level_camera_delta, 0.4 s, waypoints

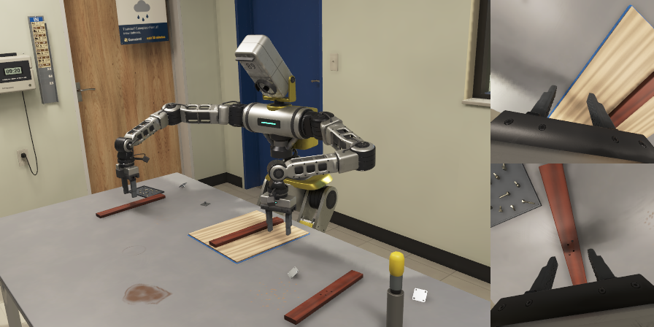R -521 702 2008, 0 100 0, 67 0 -75, 58. L 79 706 1572, 0 100 0, -85 0 52, 58. Base. Camera 1529, -1 29 96, 100 5 0

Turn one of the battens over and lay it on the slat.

R498549503500501500501 L500500500 B500500500
